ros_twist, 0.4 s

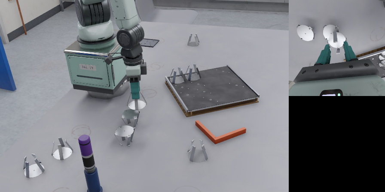R 237 -211 139, -1 0 -100, -36 93 0, 43. Camera 714 -1230 812, -34 78 -52, 93 36 -7

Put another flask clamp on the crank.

twist: {linear: {x: 0.117, y: 0.138, z: 0.004}, angular: {x: 0.01, y: 0.00, z: 1.48}}
gripper: {position: 0.033}
